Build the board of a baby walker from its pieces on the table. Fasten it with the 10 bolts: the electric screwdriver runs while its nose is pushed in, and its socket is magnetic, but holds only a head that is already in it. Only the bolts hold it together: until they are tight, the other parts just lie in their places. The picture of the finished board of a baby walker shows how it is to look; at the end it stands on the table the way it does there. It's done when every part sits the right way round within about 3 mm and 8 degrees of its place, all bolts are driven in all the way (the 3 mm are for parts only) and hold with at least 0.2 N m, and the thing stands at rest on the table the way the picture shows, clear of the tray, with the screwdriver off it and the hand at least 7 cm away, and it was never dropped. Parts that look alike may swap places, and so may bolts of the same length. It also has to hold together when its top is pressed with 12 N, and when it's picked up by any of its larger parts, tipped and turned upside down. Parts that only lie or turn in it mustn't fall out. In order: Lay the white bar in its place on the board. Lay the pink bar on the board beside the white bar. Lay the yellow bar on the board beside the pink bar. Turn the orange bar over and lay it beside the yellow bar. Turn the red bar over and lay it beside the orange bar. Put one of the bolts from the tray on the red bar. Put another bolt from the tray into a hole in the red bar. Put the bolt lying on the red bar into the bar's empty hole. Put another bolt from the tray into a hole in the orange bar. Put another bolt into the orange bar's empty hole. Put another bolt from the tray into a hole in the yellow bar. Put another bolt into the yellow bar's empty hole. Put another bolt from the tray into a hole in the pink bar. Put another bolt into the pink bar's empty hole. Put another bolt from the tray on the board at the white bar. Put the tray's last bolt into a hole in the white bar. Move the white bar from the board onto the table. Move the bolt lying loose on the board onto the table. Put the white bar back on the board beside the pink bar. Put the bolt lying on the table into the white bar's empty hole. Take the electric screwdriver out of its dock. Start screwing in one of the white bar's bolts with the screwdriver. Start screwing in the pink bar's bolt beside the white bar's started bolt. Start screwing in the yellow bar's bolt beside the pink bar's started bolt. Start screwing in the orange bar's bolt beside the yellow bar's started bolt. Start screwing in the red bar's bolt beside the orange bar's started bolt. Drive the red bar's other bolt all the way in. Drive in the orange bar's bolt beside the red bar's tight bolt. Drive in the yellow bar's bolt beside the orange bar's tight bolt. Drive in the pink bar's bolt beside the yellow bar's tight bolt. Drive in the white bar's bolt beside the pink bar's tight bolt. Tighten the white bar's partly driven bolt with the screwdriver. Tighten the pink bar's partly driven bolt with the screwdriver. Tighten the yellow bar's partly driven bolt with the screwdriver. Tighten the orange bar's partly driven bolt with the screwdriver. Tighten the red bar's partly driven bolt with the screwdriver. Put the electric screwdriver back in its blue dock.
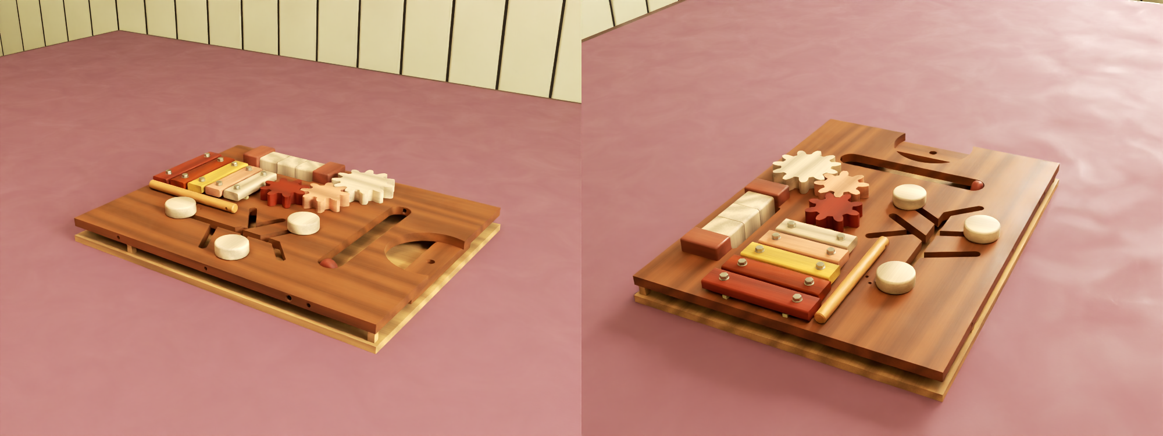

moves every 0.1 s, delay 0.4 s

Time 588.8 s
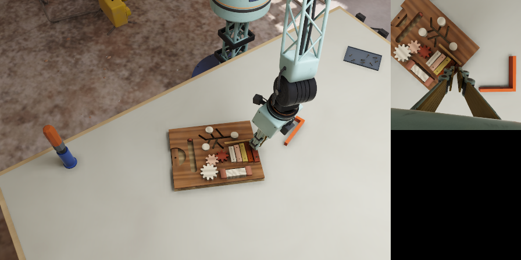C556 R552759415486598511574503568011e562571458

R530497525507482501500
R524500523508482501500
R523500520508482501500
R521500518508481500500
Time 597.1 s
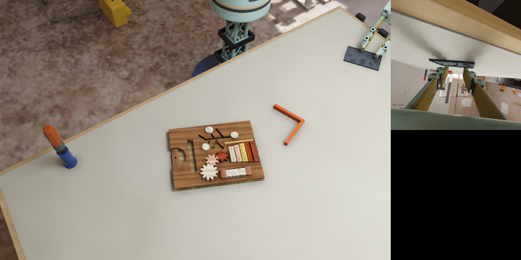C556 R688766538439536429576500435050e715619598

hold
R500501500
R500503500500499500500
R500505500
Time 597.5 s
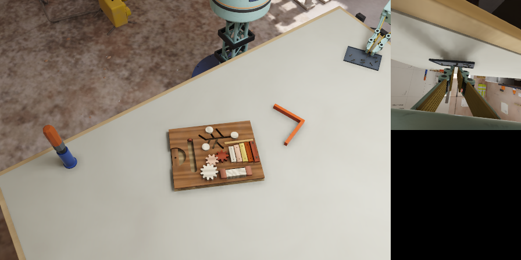C556 R688766538439536429576500435011e715619598

R500505500
R500504500
R500503501
R500503501
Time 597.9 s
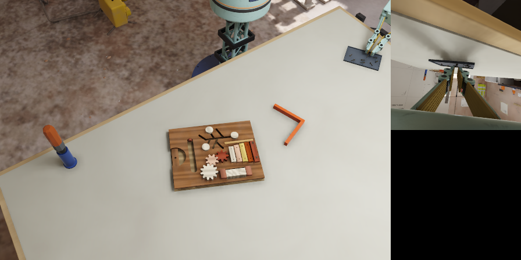C556 R688767538440536429576500435011e716619598

hold
hold
R500500500500499499489
hold
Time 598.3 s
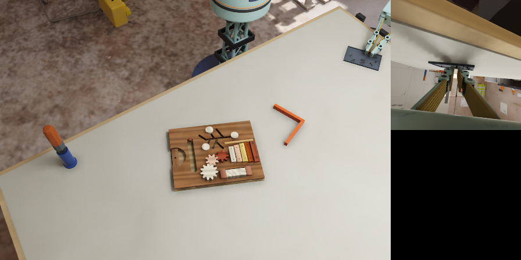C556 R688768538440536429576500436011e716621598

hold
hold
hold
hold
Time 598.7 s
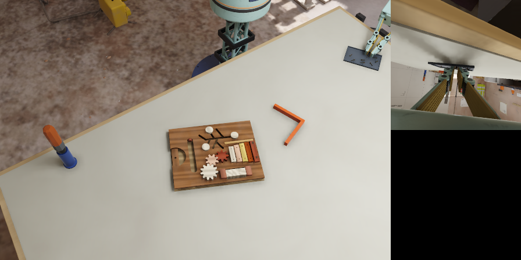C556 R688769538441536428577499436006e716621598

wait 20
R500498500
R499490499
R496480496501501501500
R488471488503504502500
R478468480506507503500
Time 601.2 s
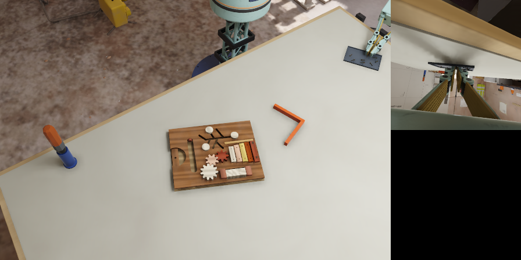C556 R688769538441537428577499436006e716621598

R469472471509510505500
R465479467512512506500
R466487466514512506500
R467491469516512505500
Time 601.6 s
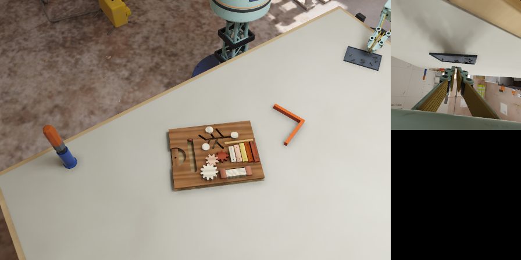C556 R686762536440537429577501436006e715614596

R468494470516511503500
R469496469517511501500
R468498469517511499500
R468499470517510498500
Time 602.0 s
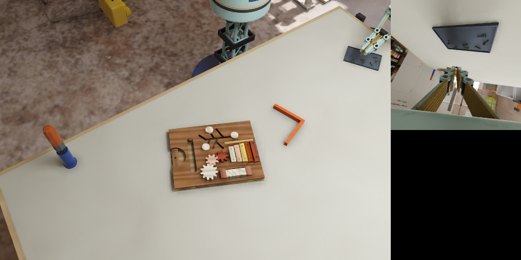C556 R672752522427544447565519427006e709600574

R466500470517510497500
R466500469517510496500
R465500468517510494500
R463500467516509492500
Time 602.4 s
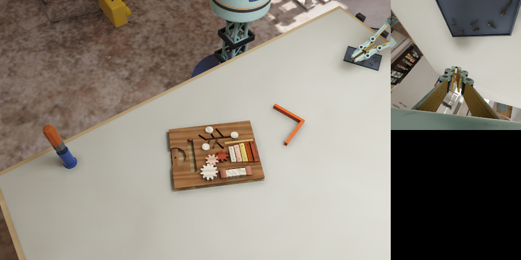C556 R661750511421552467555536425006e699592549

R462499466515508491500
R462498466514508490500
R461499466513508488500
R460498467512507487500
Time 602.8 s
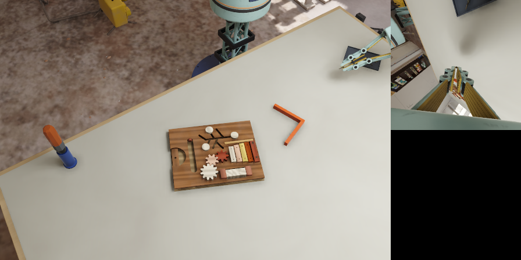C556 R645750497422563496547553429006e684585523

R459498467511506486500
R460498466509506486500
R460498465508505485500
R459498464507505484500
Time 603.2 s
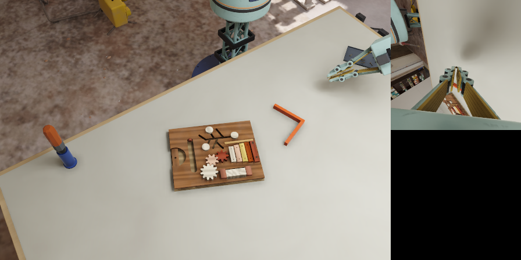C556 R629750483433573517548559435006e661578499

R457498465505504484500
R456498466503503484500
R456498467501502484500
R457499466500501484500
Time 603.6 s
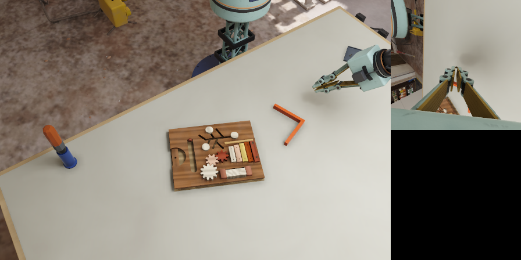C556 R613749469451581532555557439006e634572481

R457499465498500484500
R456498465497499484500
R455499466495499485500
R455501466494498486500
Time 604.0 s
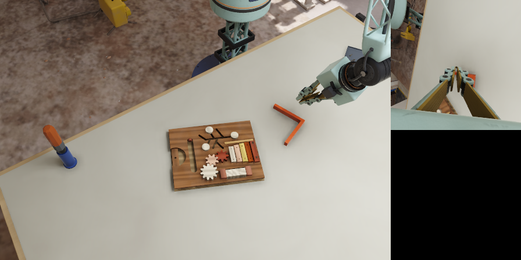C556 R595748454472588538564547439006e605567469

R456501467492497487500
R457500467491497488500
R457501466490497490500
R457503466491497492500
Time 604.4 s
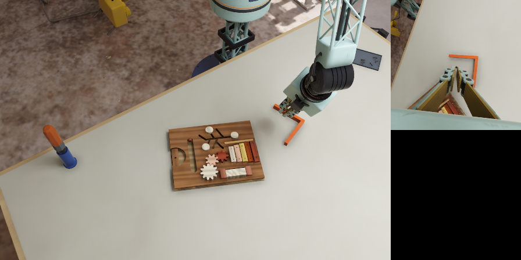C556 R579747441490593536573531439006e578564463

R458505468492499495500
R461508471492501497500
R470514477
R480518484496501501500
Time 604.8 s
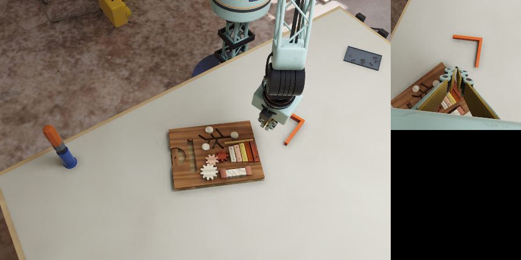C556 R558748426506597524580510441006e556563461

R490519491498501501500
R497516497
R500510499499500501500
hold
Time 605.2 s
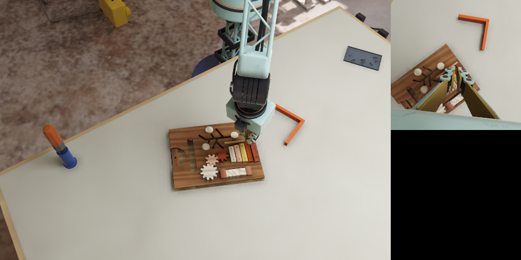C556 R543752415511598517580501440006e540567460

hold
hold
hold
hold
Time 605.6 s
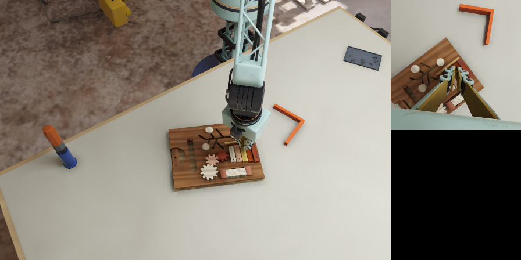C556 R541757413511598516579501439006e538572458

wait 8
R501501501
hold
R501502501499500500500
R500502500
hold
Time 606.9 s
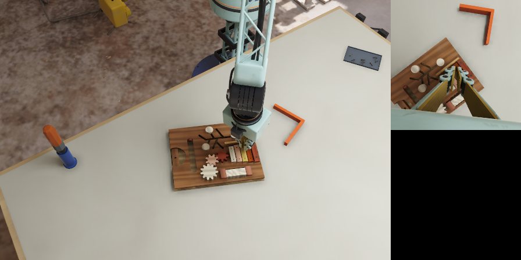C556 R541757413510598516579501439006e539572458

R500501500
hold
R500501500
R500501500
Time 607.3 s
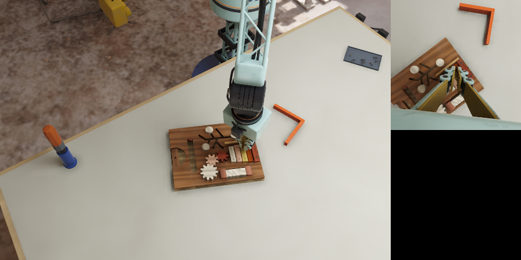C556 R542758413510598515579501439006e539572458

hold
R500501500
hold
R500501500
hold
R500501500
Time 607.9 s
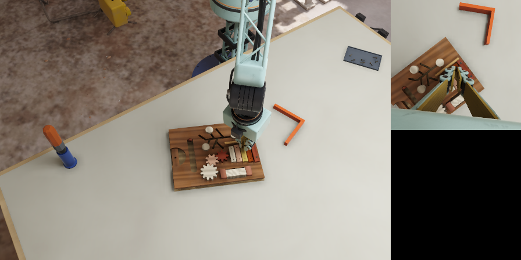C556 R542758413510598515579501439006e539573458

hold
hold
hold
hold
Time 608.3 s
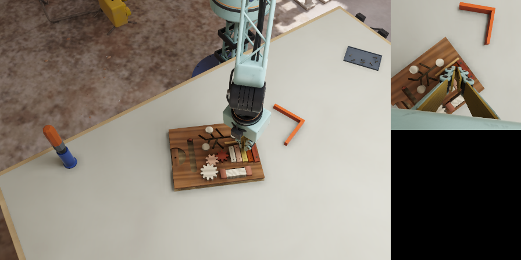C556 R542759413510598515579501439006e539573458

R500501500
hold
hold
hold
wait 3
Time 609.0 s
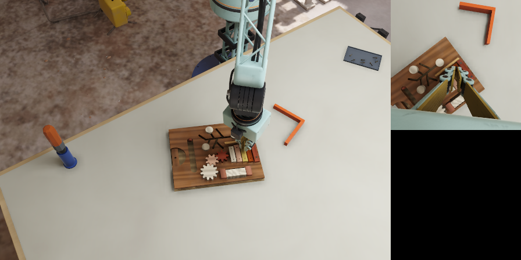C556 R542759414510598515579501439006e539573457

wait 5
R501501500500500499500
hold
R500501500500500499515
R500500500500500500505
hold
hold
hold
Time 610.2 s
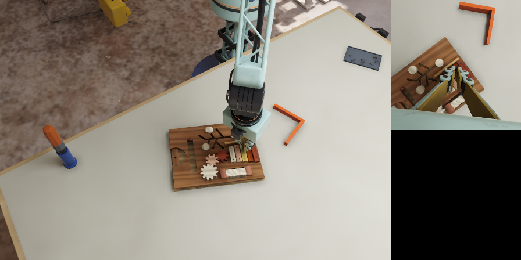C556 R542759413511598515580500439006e539574457

hold
hold
hold
hold
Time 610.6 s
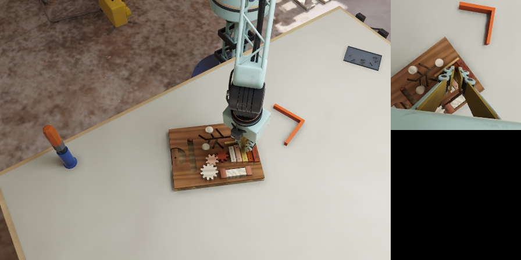C556 R542759414511598515580500439011e539574457

hold
hold
hold
hold
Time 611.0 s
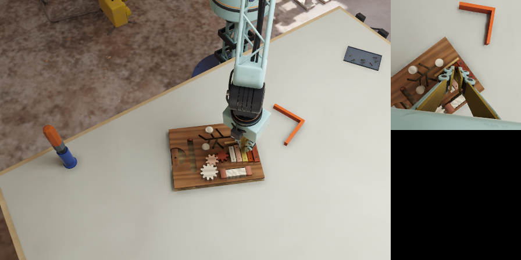C556 R542759413511598515580500439011e539574457

hold
hold
hold
hold
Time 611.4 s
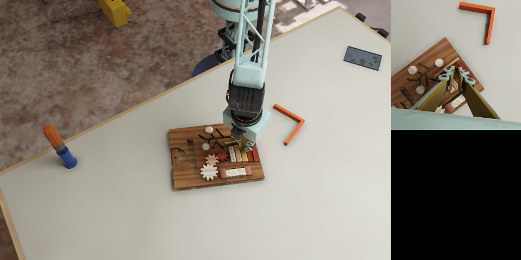C556 R542759413511598515580500439011e539574457

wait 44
R500499500
R502493502
R505486504500499500539
R517485512
R530489521500498500500
R540494529499498500500
R542498534498499500500
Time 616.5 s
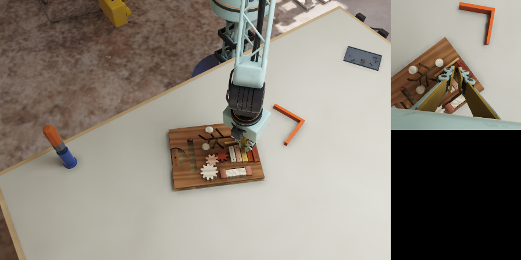C556 R542759414511598515580500439011e539573458

R543500536496501501500
R544501535495501502500
R544500534493501502500
R543500534493500503500
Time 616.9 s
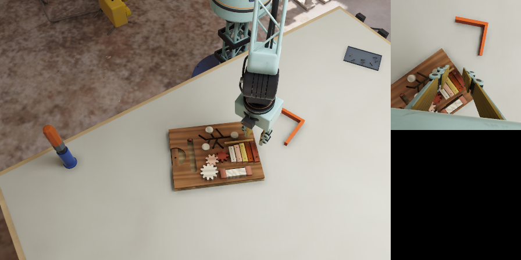C556 R553754421510599514581500441051e547565461

R542500534492499504500
R543499534492499505500
R539500531493498504500
R535500526494498503500
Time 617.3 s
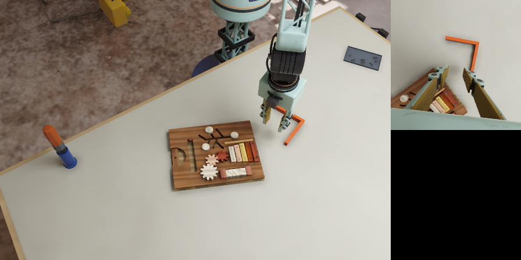C556 R571754436508600505580497440050e562557465

R531500523494497502500
R535499526493497502500
R541499530492495503500
R543500532490494504500
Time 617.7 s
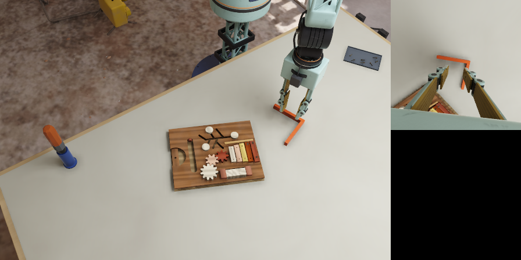C556 R588754449501600492581495442050e584553470

R541501532490493504500
R538502531490492504500
R537503530490491504500
R536503530489491505500
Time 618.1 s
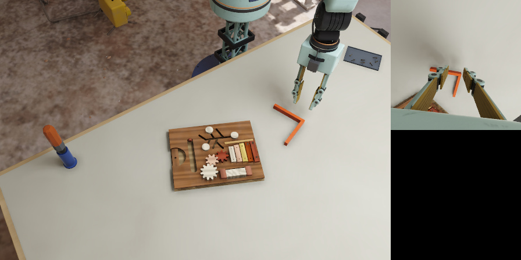C556 R602754460498598482584492447050e604552476

R535501528489490505500
R534500528489490505500
R534500526488489504500
R534501527487488504500
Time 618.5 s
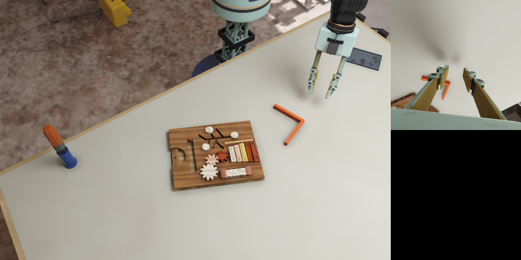C556 R618754473495594467590490458050e631557487

R534502528487488505500
R534502529486488505500
R534503529486487504500
R533503528485487503500
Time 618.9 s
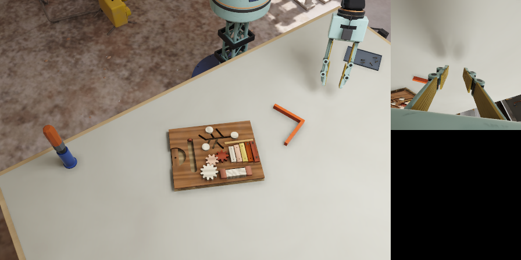C556 R631754483494589454595491470050e657565503

R532503527485487503500
R532503527484486502500
R531503526484486501500
R531503526484487500500
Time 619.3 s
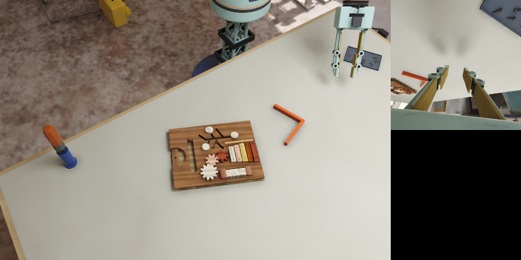C556 R647754496500577437599494492050e682578525

R533503527484487500500
R535505529484487499500
R537508529486487498500
R537510529488489497500
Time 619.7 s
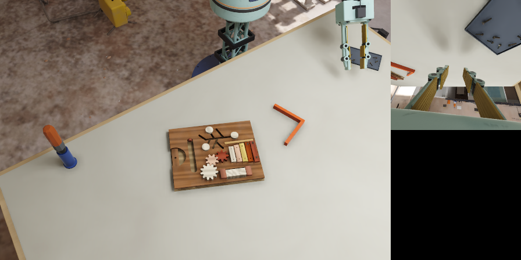C556 R660755507511564424599497512050e701596551

R532513524492491496500
R524517519495494497500
R514517509498496498500
R505516503
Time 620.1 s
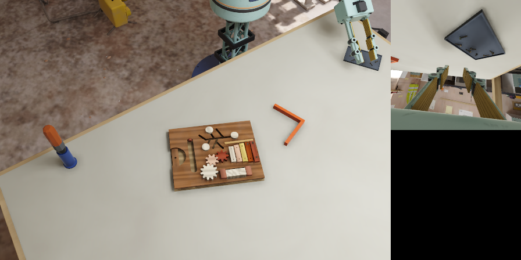C556 R674757519525548416596501529050e712615577

R500511500
hold
hold
hold
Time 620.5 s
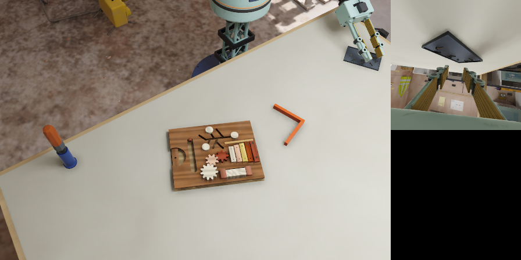C556 R684763526534539414593501537050e716627591

hold
hold
hold
hold
